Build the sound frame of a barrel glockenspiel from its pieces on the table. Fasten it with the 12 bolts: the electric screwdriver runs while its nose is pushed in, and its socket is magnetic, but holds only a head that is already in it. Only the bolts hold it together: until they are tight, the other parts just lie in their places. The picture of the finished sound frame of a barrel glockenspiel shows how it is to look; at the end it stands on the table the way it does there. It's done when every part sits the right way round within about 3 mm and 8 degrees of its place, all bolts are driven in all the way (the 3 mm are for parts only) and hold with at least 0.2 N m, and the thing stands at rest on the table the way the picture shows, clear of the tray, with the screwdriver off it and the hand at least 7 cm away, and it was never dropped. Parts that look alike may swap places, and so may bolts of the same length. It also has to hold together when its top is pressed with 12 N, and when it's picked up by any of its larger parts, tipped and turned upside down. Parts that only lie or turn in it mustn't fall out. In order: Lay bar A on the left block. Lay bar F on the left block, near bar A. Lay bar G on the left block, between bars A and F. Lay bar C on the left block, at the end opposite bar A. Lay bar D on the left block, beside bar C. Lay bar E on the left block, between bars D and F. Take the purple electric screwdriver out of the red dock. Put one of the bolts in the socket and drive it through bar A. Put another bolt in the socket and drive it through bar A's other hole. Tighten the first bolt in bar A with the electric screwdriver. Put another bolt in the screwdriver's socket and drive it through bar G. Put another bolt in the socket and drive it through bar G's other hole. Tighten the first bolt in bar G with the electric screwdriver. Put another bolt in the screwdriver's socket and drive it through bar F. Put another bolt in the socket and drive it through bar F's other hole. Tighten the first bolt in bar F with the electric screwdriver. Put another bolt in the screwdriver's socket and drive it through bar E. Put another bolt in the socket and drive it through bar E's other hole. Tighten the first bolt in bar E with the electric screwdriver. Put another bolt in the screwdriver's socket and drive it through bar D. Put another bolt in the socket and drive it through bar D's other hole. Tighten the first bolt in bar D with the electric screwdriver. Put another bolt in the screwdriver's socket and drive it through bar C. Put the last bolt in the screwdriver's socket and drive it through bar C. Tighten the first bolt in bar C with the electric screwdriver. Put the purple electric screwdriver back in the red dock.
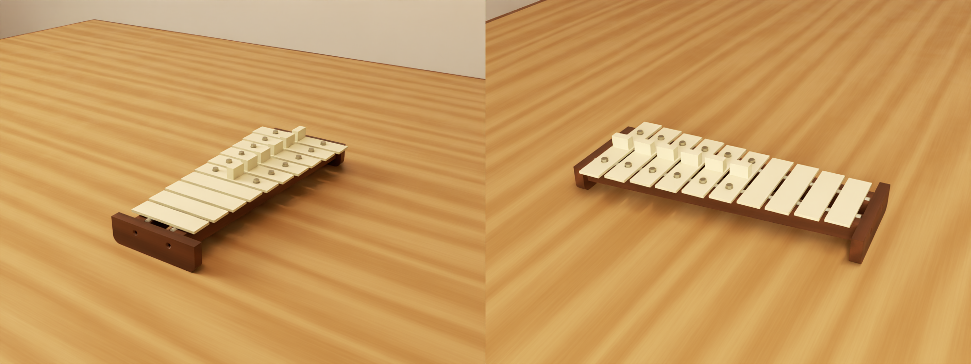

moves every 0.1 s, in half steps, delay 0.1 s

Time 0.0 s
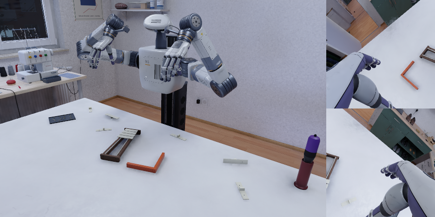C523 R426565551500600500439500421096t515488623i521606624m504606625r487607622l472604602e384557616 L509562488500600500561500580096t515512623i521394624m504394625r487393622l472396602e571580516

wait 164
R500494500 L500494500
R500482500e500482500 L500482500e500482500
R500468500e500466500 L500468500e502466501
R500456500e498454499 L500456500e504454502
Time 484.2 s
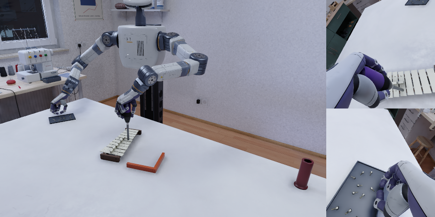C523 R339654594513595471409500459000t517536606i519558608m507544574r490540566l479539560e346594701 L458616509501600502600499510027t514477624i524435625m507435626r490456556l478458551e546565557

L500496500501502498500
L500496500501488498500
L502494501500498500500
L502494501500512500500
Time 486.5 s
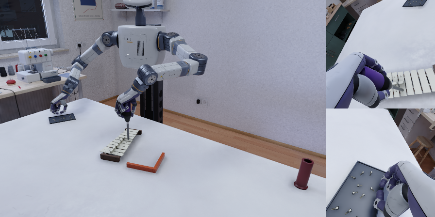C523 R339654594513595471409500459000t517536606i519558608m507544574r490540566l479539560e346594701 L458615509501600502600499505027t514477624i524435625m506435626r490456556l478458551e545565556

hold
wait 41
R502500496500502500500
R503502493500504500500t500499500i499501500
R506506492500508500500
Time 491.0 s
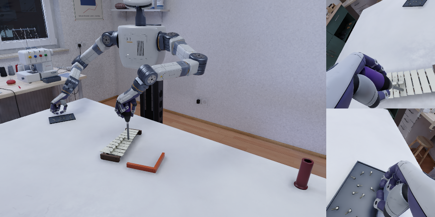C523 R340654594513595471408500460000t517536606i519558608m507544574r490540566l479539560e347595700 L458615509501600502600499505027t515477624i524435625m506435626r490456556l478458551e545565556

R507508490500512500500
R506512492500512500500i500501500 Lt503465486
R502514495500510500500
R501512498
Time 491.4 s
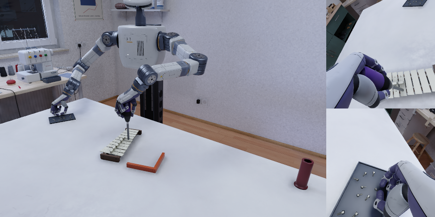C523 R341656592510595470406500467001t517535606i518559608m507544574r490540566l479539560e350600697 L458616509501600502600499505027t515477624i524435625m506435626r490456556l478458551e545565556

R501510498
R500506500
R500504500
hold
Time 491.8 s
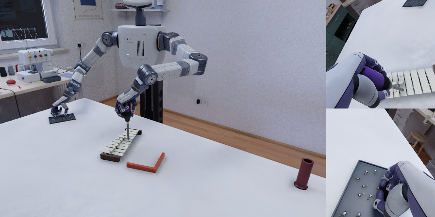C523 R341658592510595470405500468002t517535606i518559608m507544574r490540566l479539560e351601697 L458615509501600502600499505027t515477624i524435625m506435626r490456556l478458551e545565556

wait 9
R499502502 Lm499515493
R499504502
hold
hold
R500504500t500503501i500497501
Rt500504500i500495500
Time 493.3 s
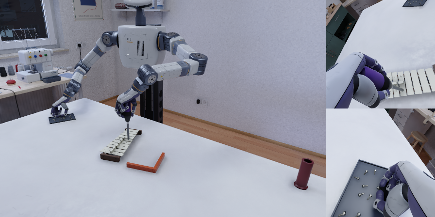C523 R341659592510595470405500468001t517535606i518559608m507544574r490540566l479539560e351601697 L458615509501600502600499505027t515477624i524435625m505435625r490456556l478458551e545565556

hold
Ri501495500
Ri501496500
Rt500501501
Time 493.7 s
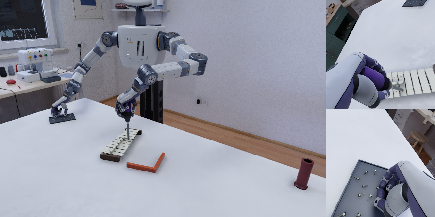C523 R341659592510595470405500468000t518539606i519553608m507544574r490540566l479539560e351601697 L458615509501600502600499505027t515477624i524435625m505435625r490456556l478458551e545565556

Rt500503501i500498500
Rt500500499i500499499r500500499l500500499e537536505
Rt500500499i500498499m500500498r500500497l500500497
Rm500500497
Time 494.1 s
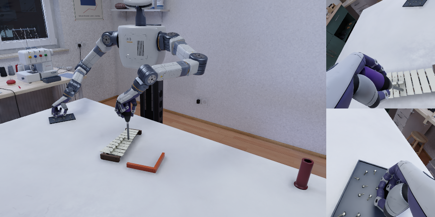C523 R341659591510595470405500468000t518539606i519552608m507544574r490540566l478539559e355606698 L458616509501600502600499505027t515477624i524435625m505435625r490456556l478458551e545565556

Rt500501499r500500497
R501502503m500500497r500501498l501501498
R501500503t500502500m500500497r500501498
R502498501
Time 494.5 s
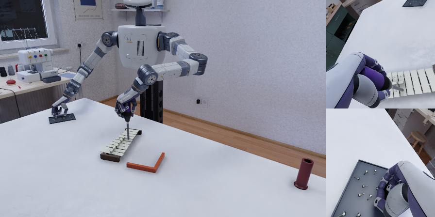C523 R341659592510595470405500468000t518538605i519552607m507544570r490541562l479540556e355606698 L458615509501600502600499505027t515477624i524435625m505435625r490456556l478458551e545565556

R500496500r500500499l500500499
R501492498
Rt500502499i500498499
hold
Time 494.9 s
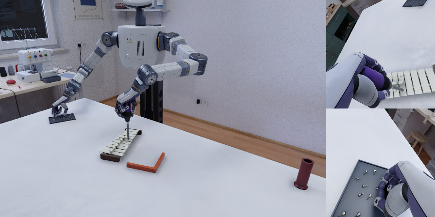C523 R341658592510595470405500468000t518539606i519552608m507544568r491541561l479540555e355605698 L458615509501600502600499505027t515477624i524435625m505435625r490456556l478458551e545565556

hold
hold
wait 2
Rt500503499i500497499
Rt501505497i501495497m500500499r499501498l500500499
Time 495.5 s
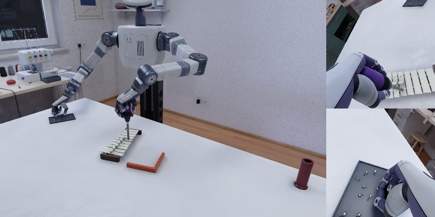C523 R341658592510595470405500468000t518539606i519552608m507544568r491541561l479540555e355605698 L458615509501600502600499505027t515477624i524435625m505435625r490456556l478458551e545565556

Rt501506497i501494497m500500497l500501498
Ri501494496r500500497
Rm500500497r500501497l500501498
Rm500501497l500501498
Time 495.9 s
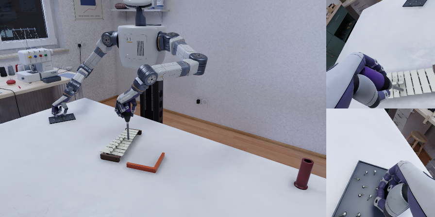C523 R341658592510595470405500468000t518539606i519551608m507544565r490541558l478541553e355605698 L458615509501600502600499505027t515477624i524435625m505435625r490456556l478458551e545565556

hold
Rr500501498
Rl500500499
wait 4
Lt502465487m500514494
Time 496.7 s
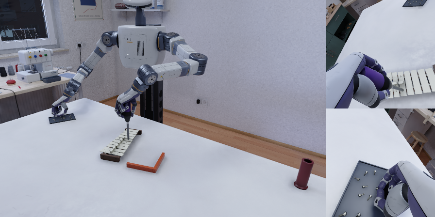C523 R341658592510595470405500468000t518539606i519551608m507545563r490543556l478542551e355605698 L458615509501600502600499505027t515477624i524435625m506435625r490456556l478458551e545565556

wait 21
R502492501500498500500t501511494i502490494m500500501r500500501l501500501 L499494502
R503480499500494500500t502517489i504485489 L499488502
R506470496500488500500t502519487i504483487 L498480505e503484497
R511466494500478500500t503519487i504482486m500500499 L493474512
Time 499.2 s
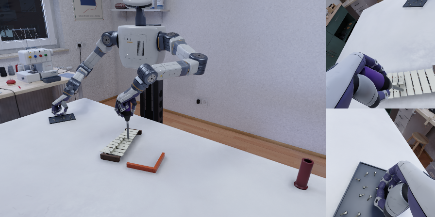C523 R341654591511595470407500464000t517539606i519551608m507545564r490543557l478542552e353603698 L457614509501600502600499505027t515477624i524435625m506435625r490456556l478458551e546563556

R520464489500470500500l500500499 L488472519
R526464485500466500500r499500499 L483470523498498499500
R533466480500464500500 L481470522
R537468479500462500500 L481470524
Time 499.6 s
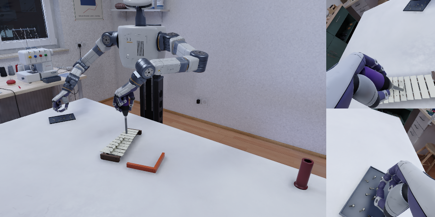C523 R347647588518595474418500443000t518539606i519551608m507545563r490543556l478542551e347597698 L454608514502600501600498506027t515477624i524435625m506435625r490456556l478458551e546561556

R543470477500462500500 L480472526
R544470475500462500500 L480474526
R547474473497464497500 L478474525500498500500
R549476473495466491500 L477474527
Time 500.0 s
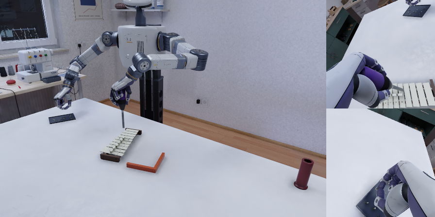C523 R357640583525595480437500422000t518539606i519551608m507545563r489543556l478542551e343593694 L450602519502600501600498507027t515477624i524435625m506435625r490456556l478458551e545559555

R546478474492468488500 L479474528
R543480477490468483500e486480487 L479474528
R539482480488472477500 L480474526500498500500
R539484480489474475500 L480476526
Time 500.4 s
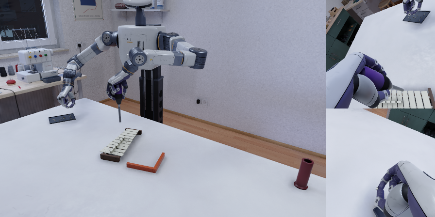C523 R367636578540590481457500410000t518539606i519551608m507545563r489543556l478542551e341590691 L445597525502600501600498508027t515477624i524435625m506435625r490456556l478458551e544556554

R540486478489474475500 L479476528
R538488477490476474500 L479476528
R538490477491476472500 L477476527
R540488478493476471500 L476476529499498502500
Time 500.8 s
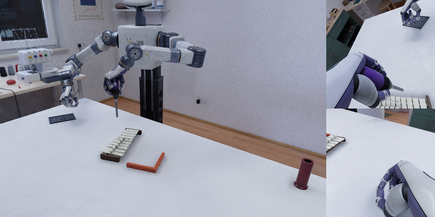C523 R377633573560579485474500403000t518539606i519551608m507545563r489543556l478542551e340591686 L440593530502600502600498508027t515477624i524435625m506435625r490456556l478458551e541554553

R543488477493478471500 L476478529
R545490478494480469500 L479478528e487484494
R545492478497480468500 L479476528m500514494
R545490478497482468500e528536460 L479478528500498500500
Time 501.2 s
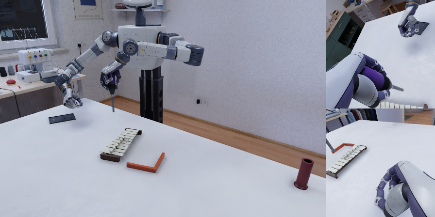C523 R387630569578563493490501400000t518539606i519551608m507545563r489543556l478542551e344599678 L436589536501600501600499509027t515477624i524435625m506435625r490456556l478458551e539552552

R547490477496488465500 L479478528
R551492479496494463500 L480480531
R550492480498498464500 L480480531
R550492480498500464500 L478478530500498500500
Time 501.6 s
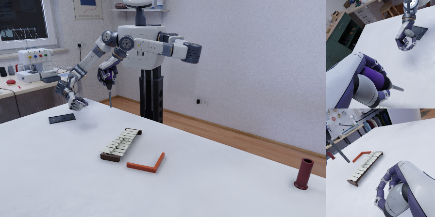C523 R398627564592540497497500400000t518539606i519551608m507545563r489543556l478542551e352607672 L431584543501600501599499510027t515477624i524435625m506435625r490456556l478458551e535549551

R550494480499500462500 L477478532
R550494480499500462500 L478480530
R552494481499500462500 L476480529
R551494483499500462500 L476480529500498500500
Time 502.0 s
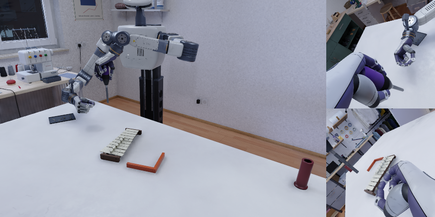C523 R409625560599513497497500400000t518539606i519551608m507545563r489543556l478542551e363616668 L426581549501600501599499511027t515477624i524435625m506435625r490456556l478458551e530547550

R548494484498500464500 L478482530
R541496487498502471500 L482484527
R532496492500502476500 L484488521500498500500
R527496494500500480500 L486492516
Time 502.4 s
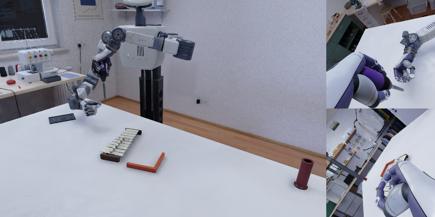C523 R418623557599490496496500400000t518539606i519551608m507545563r489543556l478542551e375622665 L422578554501600501599499512027t515477624i524435625m506435625r490456556l478458551e526545550

R521498496499500487500 L491496511
R519498497499500493500 L494496508
R513498499500500496500 L497498507
R509498500
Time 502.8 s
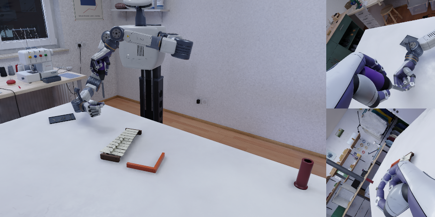C523 R422622557598483497497500400000t518539606i519551608m507545563r489543556l478542551e379624664 L420577556501600501599499513027t515477624i524435625m506435625r490456556l478458551e524544549

Lt502465486
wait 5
L500498500
hold
hold
hold
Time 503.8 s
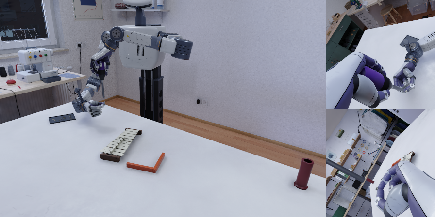C523 R422622557598483497497500400000t518539606i519551608m507545563r489543556l478542551e379624664 L420577556501600501599499513027t515477624i524435625m506435625r490456556l478458551e524545549

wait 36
L502502501
L501508503
L500516504
L500522504
L503522503
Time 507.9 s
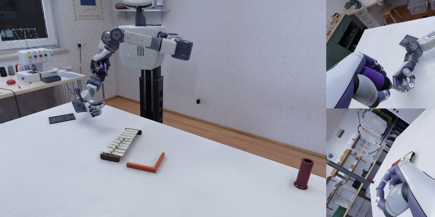C523 R422622557598483497497500400000t518539606i519551608m507545563r489543556l478542551e379624664 L420580557501600501599499513027t515477624i524435625m506435625r490456556l478458551e524546549

L503518503
L502512501
R502498501 L500506500
L500502500
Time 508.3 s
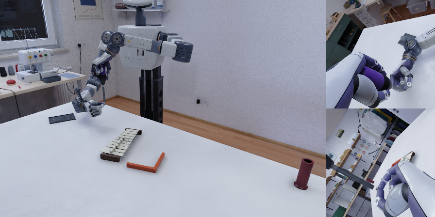C523 R422622557598483497497500400000t518539606i519551608m507545563r489543556l478542551e379624664 L421584557501600501599499513027t515477624i524435625m506435625r490456556l478458551e525548550

hold
hold
hold
hold
Rt503520486
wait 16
L502498501
L502500501
hold
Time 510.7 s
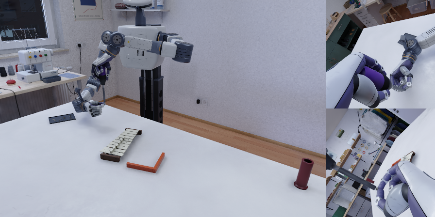C523 R423622557598483497497500400000t518539606i519551608m507545563r489543556l478542551e379624664 L421585557501600501599499513027t515477624i524435625m506435625r490456556l478458551e525549550

L500500500
hold
L500500500
hold
L500500500
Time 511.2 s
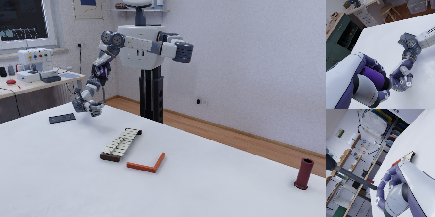C523 R423622557598483497497500400000t518539606i519551608m507545563r489543556l478542551e379624664 L421585557501600501599499513027t514477624i524435625m506435625r490456556l478458551e525549550

hold
L500500500
L500500500
L500500500
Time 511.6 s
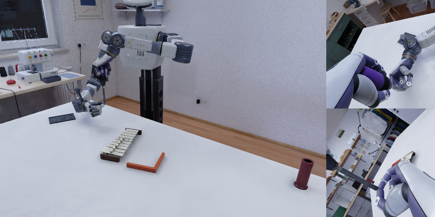C523 R423622557598483497497500400000t518539606i519551608m507545563r489543556l478542551e379624664 L421586557501600501599499513027t514477624i524435625m506435625r490456556l478458551e525549550

L502500501
hold
L500498500
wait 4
Ri504483487
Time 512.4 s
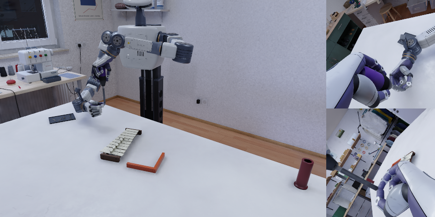C523 R423622557598483497497500400000t518539606i519551608m507545563r489543556l478542551e379624664 L421586557501600501599499513027t514477624i524435625m506435625r490456556l478458551e525549550

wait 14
Lt503465486
hold
hold
L502500501
